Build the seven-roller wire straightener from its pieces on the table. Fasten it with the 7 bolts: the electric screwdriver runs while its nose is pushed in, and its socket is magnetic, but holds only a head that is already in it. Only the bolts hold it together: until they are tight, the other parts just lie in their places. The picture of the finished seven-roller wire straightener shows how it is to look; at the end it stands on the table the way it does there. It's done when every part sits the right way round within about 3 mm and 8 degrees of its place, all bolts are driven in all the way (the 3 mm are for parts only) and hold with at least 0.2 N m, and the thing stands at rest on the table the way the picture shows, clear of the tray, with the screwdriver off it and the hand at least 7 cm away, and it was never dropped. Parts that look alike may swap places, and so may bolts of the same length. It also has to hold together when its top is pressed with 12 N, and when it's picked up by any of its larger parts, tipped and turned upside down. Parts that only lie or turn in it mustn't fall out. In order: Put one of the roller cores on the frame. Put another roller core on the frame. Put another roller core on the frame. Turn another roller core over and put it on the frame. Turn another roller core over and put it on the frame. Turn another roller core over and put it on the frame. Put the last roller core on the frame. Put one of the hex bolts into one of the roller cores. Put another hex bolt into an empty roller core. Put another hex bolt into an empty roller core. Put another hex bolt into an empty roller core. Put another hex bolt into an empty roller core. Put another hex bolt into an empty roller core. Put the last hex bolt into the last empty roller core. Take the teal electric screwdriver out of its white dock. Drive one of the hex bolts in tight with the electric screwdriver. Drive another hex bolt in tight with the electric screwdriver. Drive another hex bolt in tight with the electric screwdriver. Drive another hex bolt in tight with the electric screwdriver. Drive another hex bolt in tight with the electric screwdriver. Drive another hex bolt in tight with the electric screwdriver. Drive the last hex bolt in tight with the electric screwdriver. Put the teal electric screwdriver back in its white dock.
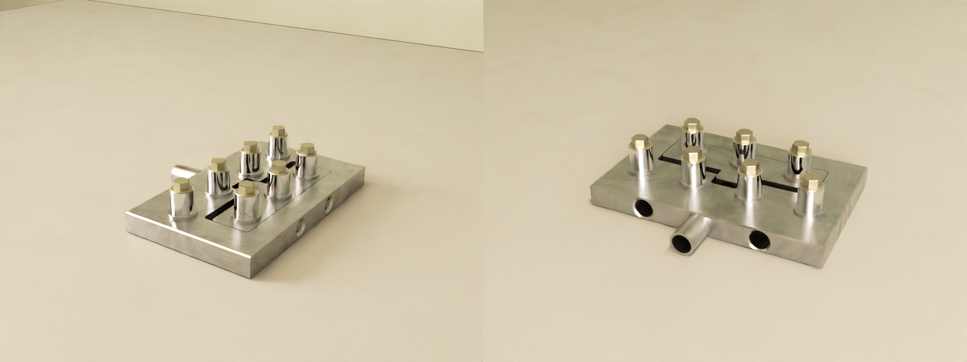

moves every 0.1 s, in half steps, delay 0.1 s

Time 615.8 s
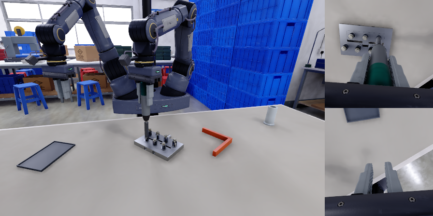C522 R400553410499600500405499530020e406454477 L485552388500600499422500562031e523471454

hold
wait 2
Le507506491
hold
hold
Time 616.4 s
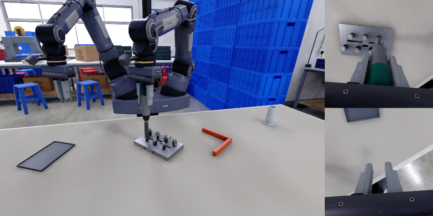C522 R400553410499600500405499530020e406454477 L485552388500600499422500562031e523472453

hold
hold
hold
hold
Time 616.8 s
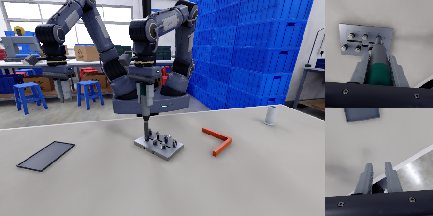C522 R400553410499600500405499530020e406454477 L485552388500600499422500562031e524472453

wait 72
L500506504
L500498504
L501478506
L501458508
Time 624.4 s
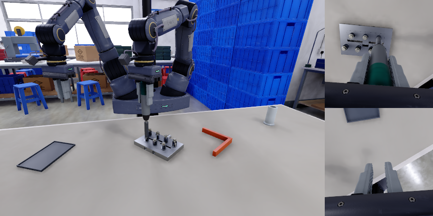C522 R400553410499600500405499530020e406454477 L485552388500600499422500562031e524472453

L501454522
L498468536
L498488538
L497494529
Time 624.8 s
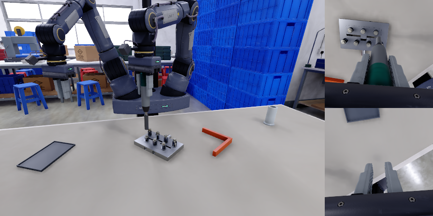C522 R400553410499600500405499530020e406454477 L484545393500600500422500562031e525468457

L498496516
hold
hold
hold
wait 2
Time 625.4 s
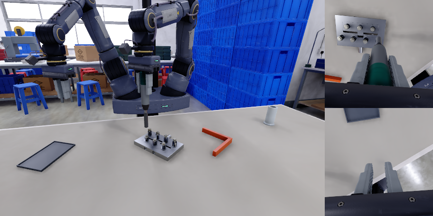C522 R400553410499600500405499530020e406454477 L484545395500600500422500562031e525466459

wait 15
L505498505
L507498511
L514500516
L516500520
L514502516
